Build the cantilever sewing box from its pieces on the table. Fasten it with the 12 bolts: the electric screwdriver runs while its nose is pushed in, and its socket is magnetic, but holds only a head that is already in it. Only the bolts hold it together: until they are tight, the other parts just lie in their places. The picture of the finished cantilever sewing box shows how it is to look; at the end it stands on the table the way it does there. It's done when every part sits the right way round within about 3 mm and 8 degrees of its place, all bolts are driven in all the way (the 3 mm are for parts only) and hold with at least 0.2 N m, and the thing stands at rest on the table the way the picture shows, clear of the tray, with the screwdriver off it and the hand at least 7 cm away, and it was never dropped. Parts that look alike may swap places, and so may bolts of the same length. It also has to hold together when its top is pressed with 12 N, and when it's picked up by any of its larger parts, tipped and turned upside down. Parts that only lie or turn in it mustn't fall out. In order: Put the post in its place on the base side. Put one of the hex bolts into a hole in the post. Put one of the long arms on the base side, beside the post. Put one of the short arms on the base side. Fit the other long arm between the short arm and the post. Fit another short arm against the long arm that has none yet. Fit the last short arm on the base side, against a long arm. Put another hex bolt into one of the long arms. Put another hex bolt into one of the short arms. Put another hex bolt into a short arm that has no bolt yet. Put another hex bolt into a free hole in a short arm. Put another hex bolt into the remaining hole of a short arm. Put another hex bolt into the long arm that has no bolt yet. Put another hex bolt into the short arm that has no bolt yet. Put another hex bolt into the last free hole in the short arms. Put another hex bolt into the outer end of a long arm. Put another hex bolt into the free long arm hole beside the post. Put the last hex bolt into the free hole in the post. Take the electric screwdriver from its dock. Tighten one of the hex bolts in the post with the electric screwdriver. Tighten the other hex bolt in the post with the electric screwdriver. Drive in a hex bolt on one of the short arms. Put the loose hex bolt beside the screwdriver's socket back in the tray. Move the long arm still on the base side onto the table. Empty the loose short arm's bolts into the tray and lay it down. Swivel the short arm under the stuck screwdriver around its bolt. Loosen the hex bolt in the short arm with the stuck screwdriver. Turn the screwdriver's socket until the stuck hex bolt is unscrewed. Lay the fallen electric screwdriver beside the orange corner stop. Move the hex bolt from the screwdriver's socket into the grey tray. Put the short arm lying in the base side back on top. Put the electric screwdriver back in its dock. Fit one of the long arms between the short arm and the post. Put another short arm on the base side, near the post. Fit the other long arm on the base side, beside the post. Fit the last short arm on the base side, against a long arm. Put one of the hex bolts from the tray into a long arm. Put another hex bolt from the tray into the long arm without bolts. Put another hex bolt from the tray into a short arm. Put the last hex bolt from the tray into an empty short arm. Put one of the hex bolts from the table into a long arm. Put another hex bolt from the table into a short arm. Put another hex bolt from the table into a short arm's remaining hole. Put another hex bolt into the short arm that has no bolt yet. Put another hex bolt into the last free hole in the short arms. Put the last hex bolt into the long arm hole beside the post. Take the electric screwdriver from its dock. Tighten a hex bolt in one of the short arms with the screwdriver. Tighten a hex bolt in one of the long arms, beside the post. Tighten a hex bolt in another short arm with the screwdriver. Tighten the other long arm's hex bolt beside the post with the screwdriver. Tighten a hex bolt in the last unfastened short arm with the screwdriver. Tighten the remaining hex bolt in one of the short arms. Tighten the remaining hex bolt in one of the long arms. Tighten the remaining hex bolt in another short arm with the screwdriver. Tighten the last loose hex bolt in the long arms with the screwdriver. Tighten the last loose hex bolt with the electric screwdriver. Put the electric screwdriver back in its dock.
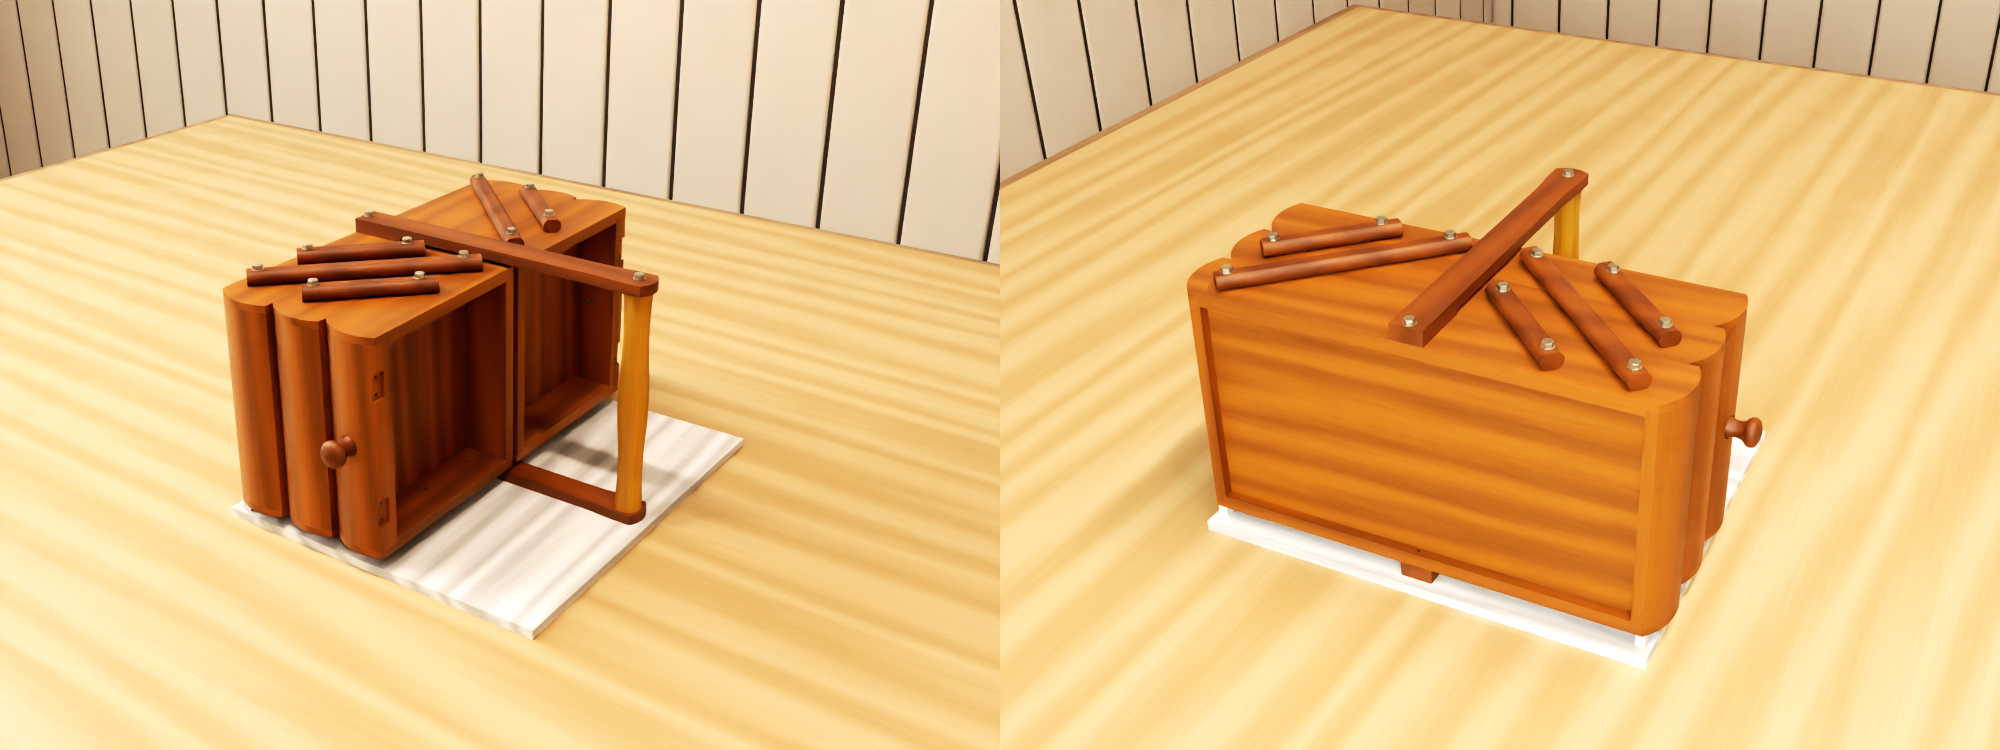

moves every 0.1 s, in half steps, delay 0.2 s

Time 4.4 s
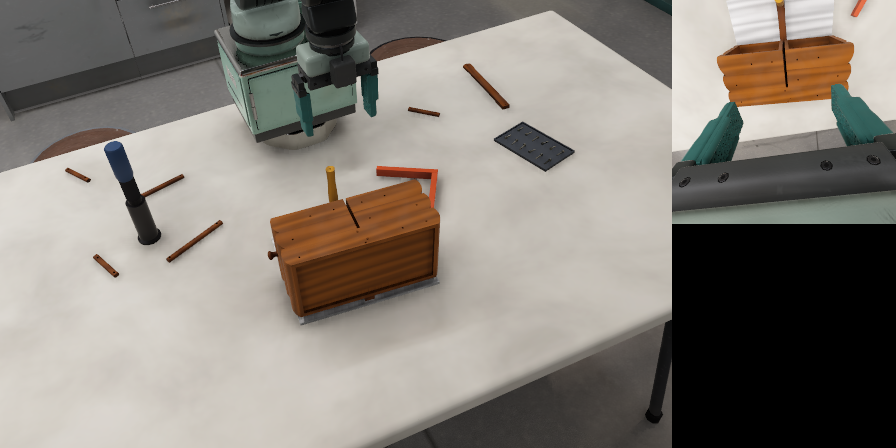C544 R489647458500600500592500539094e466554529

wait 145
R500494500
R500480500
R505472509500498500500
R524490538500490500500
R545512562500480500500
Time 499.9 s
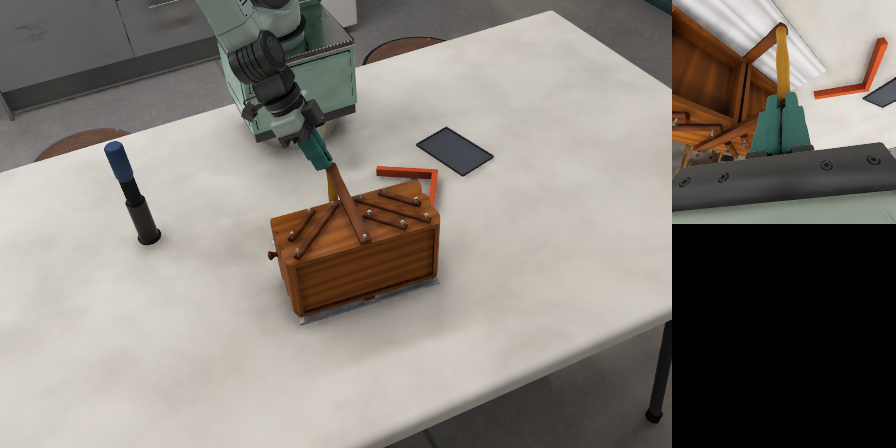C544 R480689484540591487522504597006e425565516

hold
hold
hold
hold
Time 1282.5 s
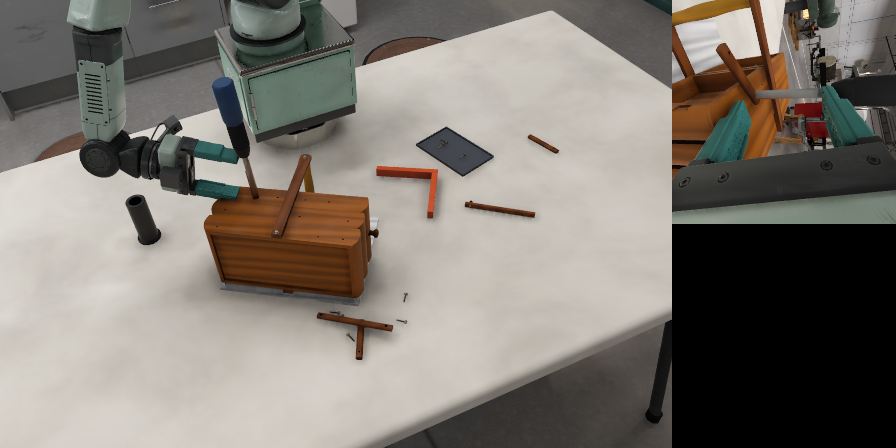C544 R442680468597521487520402498076e406593501

hold
hold
R501500499500500500518
hold
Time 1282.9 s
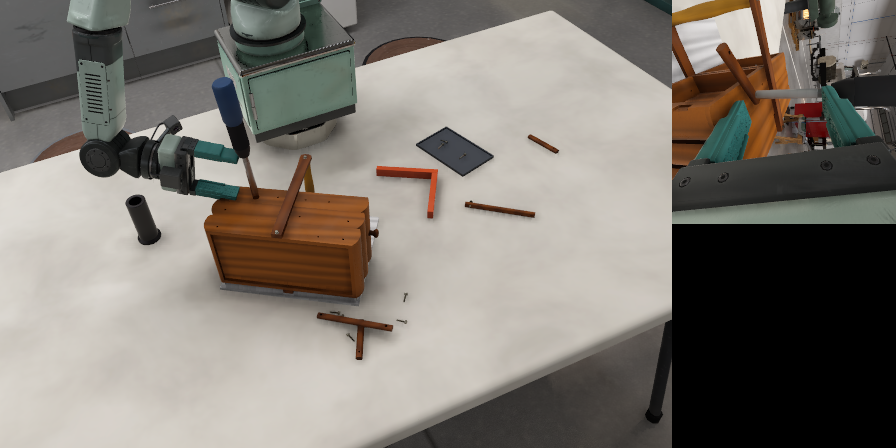C544 R443680468597521487521402498076e406593501

hold
hold
hold
R503506500500500506500
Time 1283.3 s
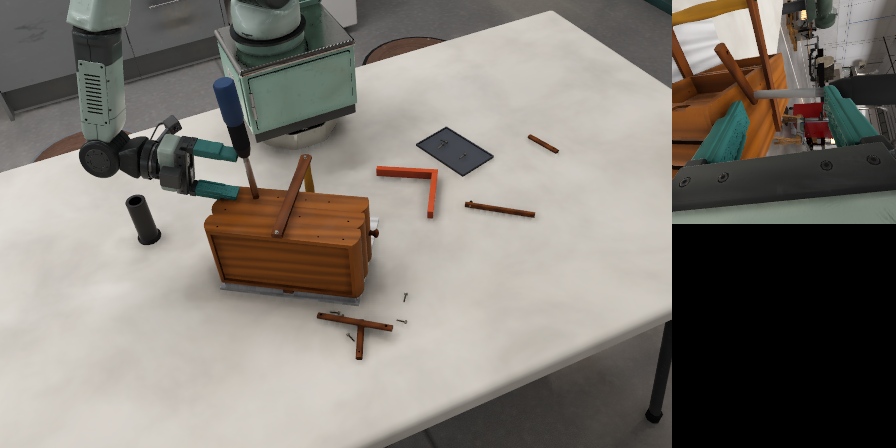C544 R442679468597519487519402498081e406593501

hold
hold
hold
hold
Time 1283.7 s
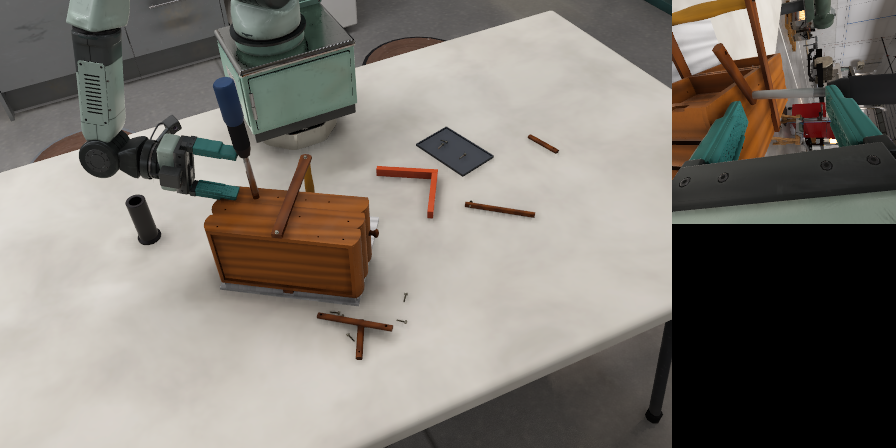C544 R442679468597518487518402498084e406593501

R504510499
hold
hold
hold
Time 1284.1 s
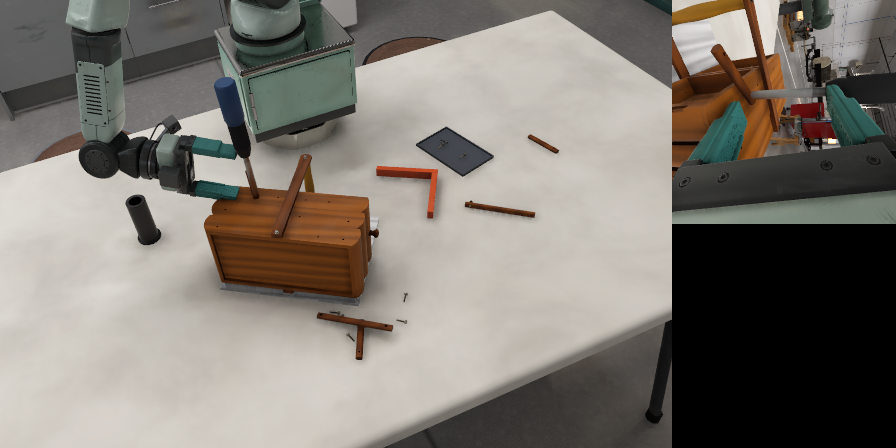C544 R442679468598517487517402498086e405594501

R504512499
hold
hold
hold
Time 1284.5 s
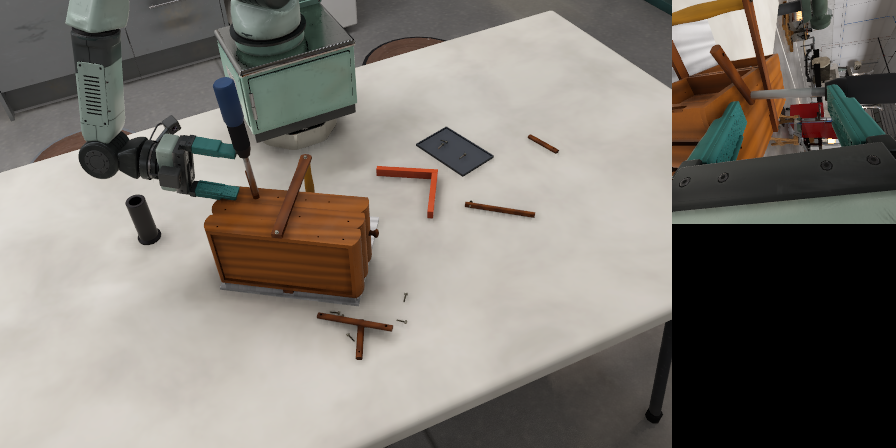C544 R442679468598517487517401498086e405594501

hold
hold
hold
hold
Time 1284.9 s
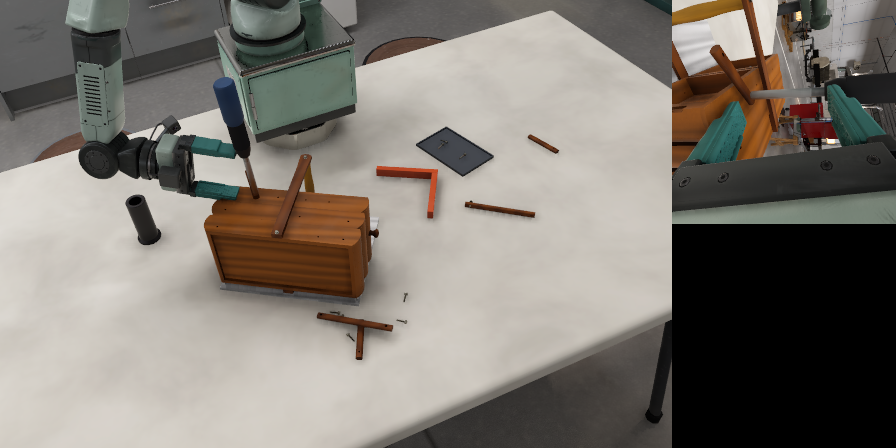C544 R442678468598517487516401498087e405594501

hold
hold
hold
hold
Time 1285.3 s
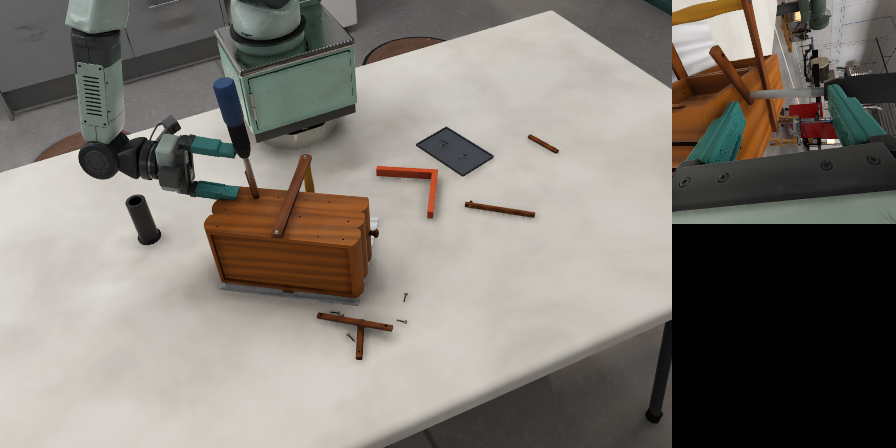C544 R442678468598516487516401498088e405594501

hold
hold
hold
hold
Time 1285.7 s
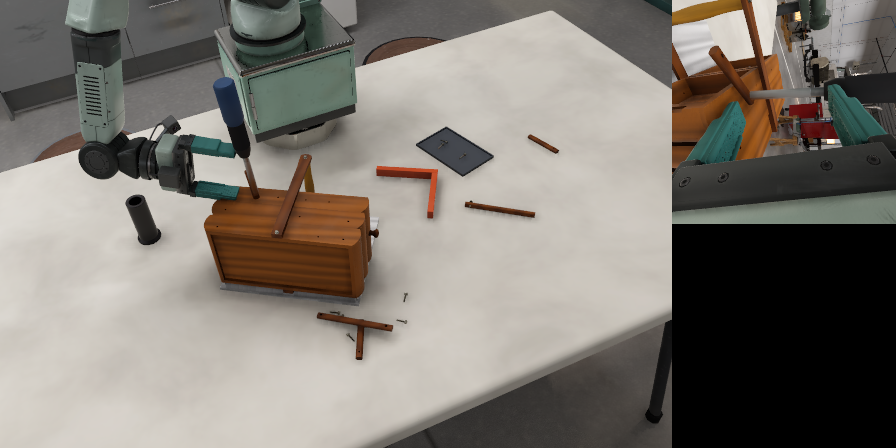C544 R442678468598516487516401498088e405594501

hold
hold
hold
hold
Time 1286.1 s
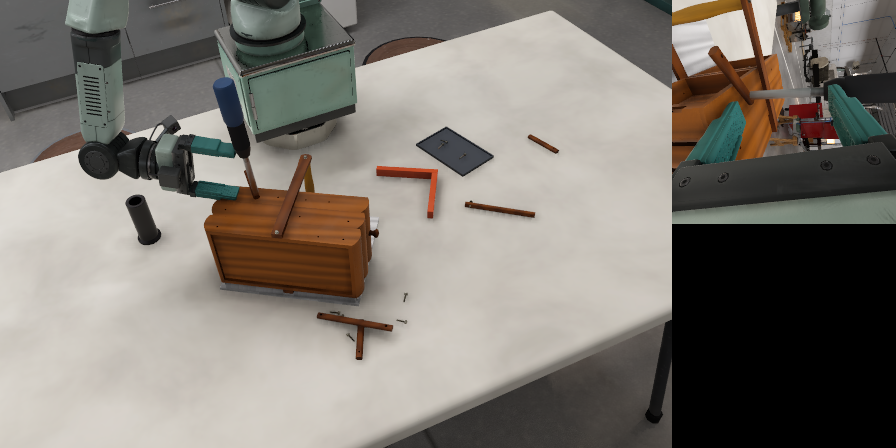C544 R442678468598516487516401498088e405594501

hold
hold
hold
hold
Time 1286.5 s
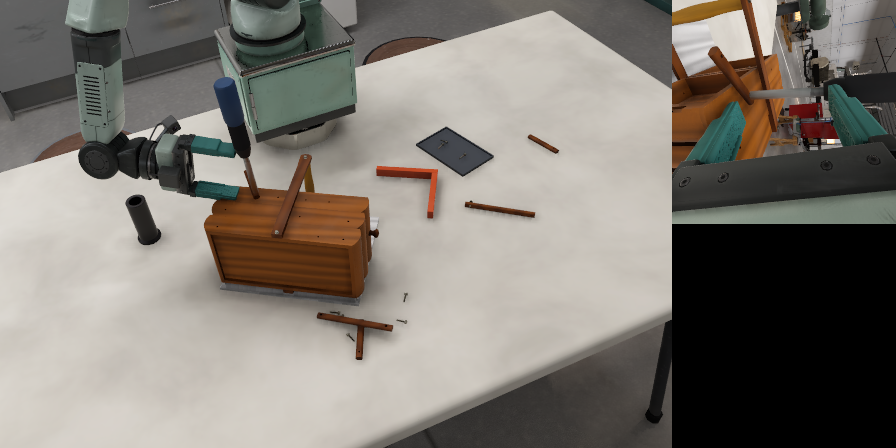C544 R442678468598516487516401498088e405594501

hold
hold
hold
hold
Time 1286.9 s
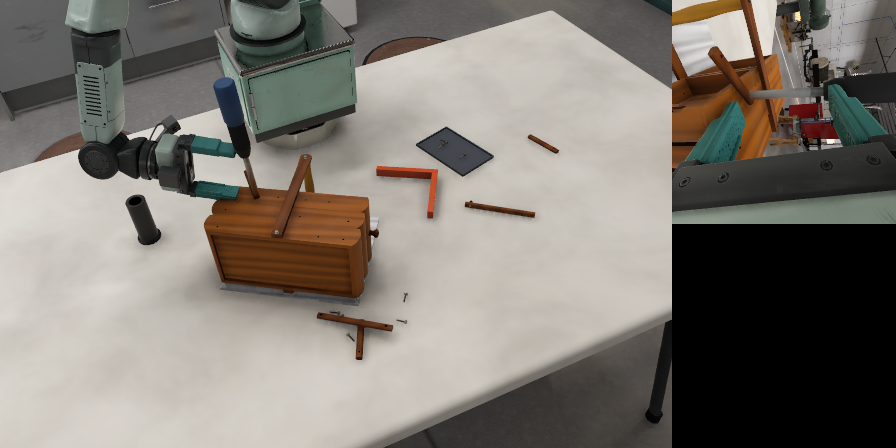C544 R442678468598516487516401498089e405594501

hold
hold
hold
hold
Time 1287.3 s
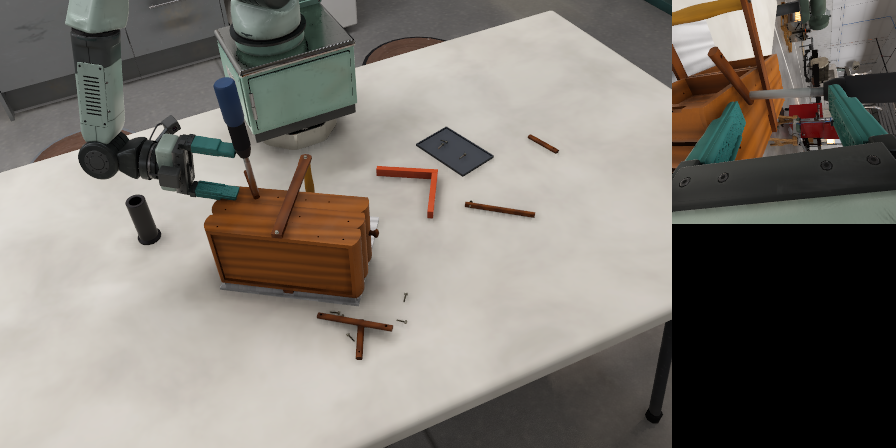C544 R442678468598516487516401498089e405594501

hold
hold
hold
hold
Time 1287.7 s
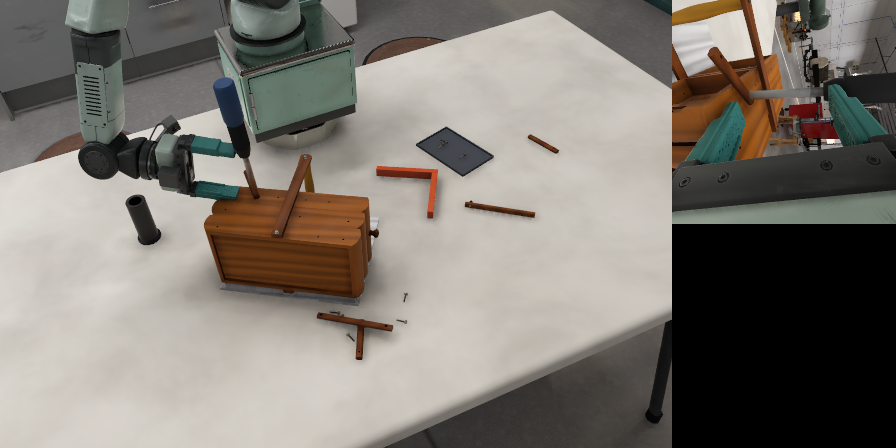C544 R442678468598516487516401498089e405594501

hold
hold
hold
hold
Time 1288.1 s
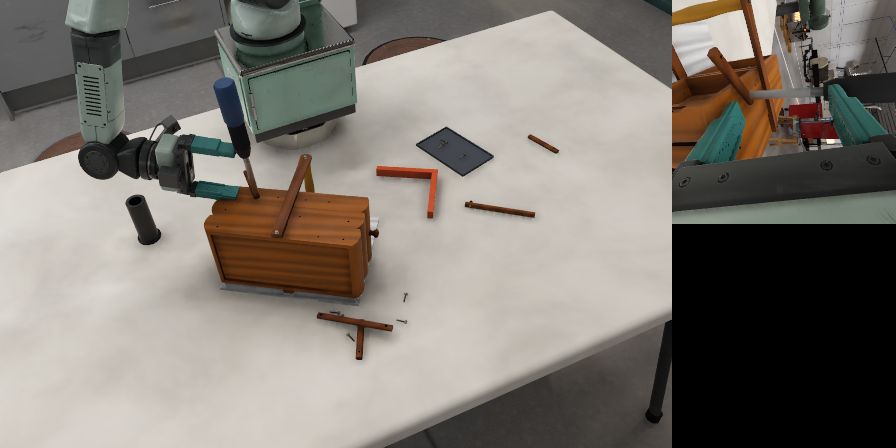C544 R442678468598516487516401498089e405594501

hold
hold
hold
hold
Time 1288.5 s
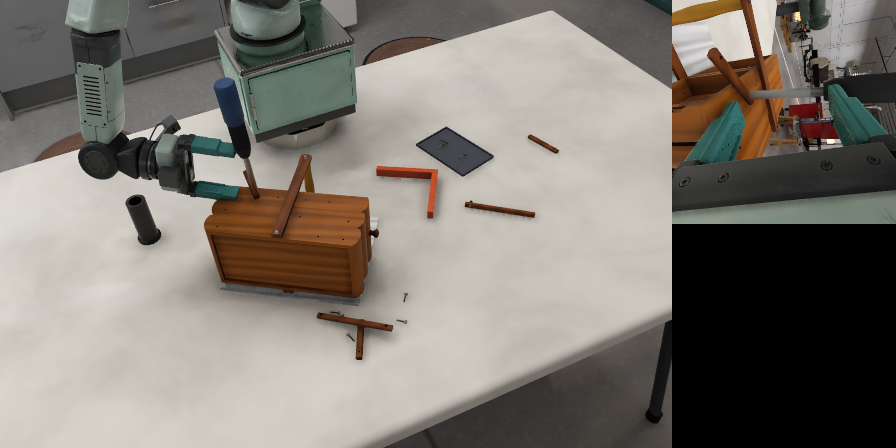C544 R442678468598516487516401498089e405594501

hold
hold
hold
hold
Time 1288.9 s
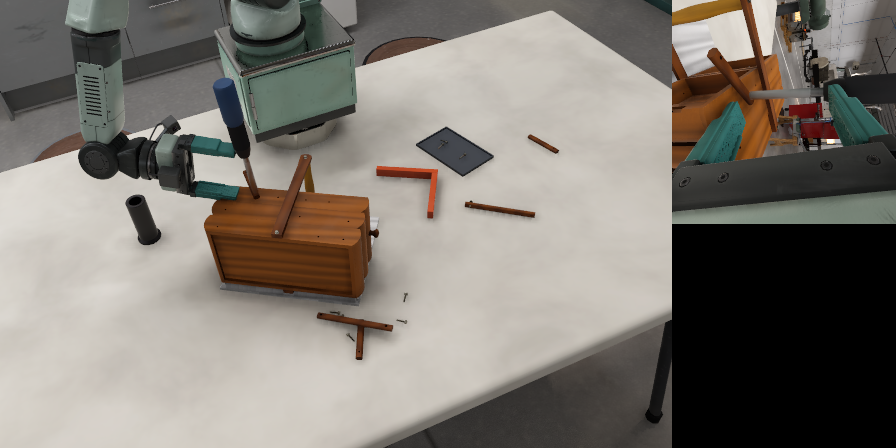C544 R442678468598516487516401498089e405594501

hold
hold
hold
hold
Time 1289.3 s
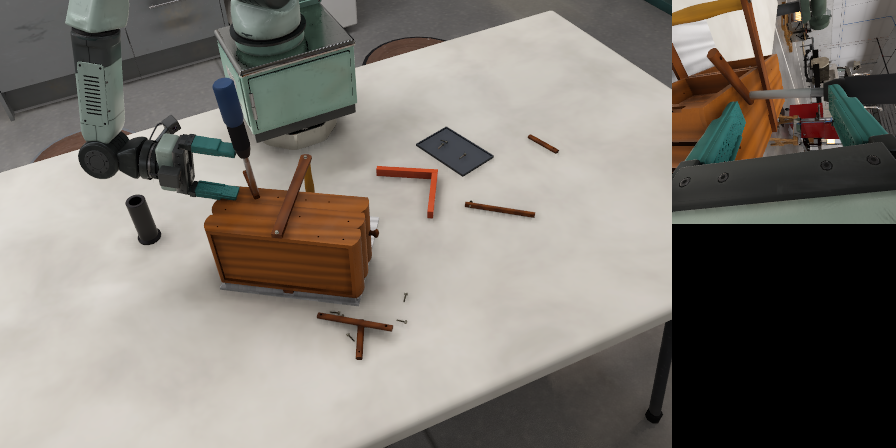C544 R442678468598516487516401498089e405594501

hold
hold
hold
hold
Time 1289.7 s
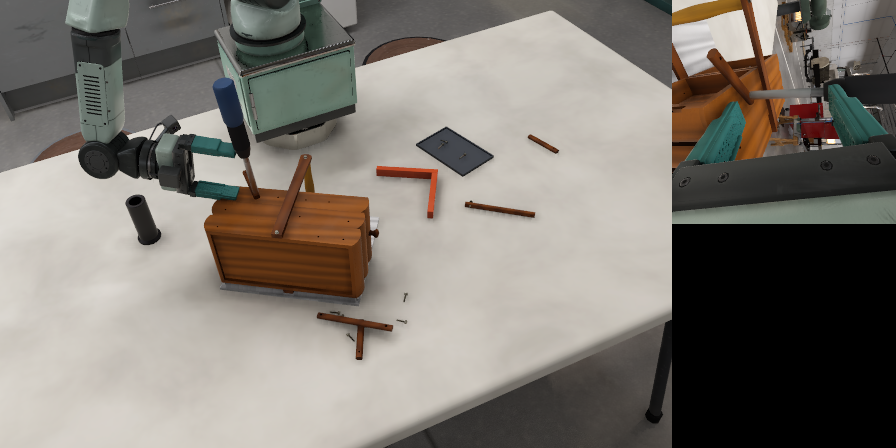C544 R442678468598517487516401498089e405594501

hold
hold
hold
hold
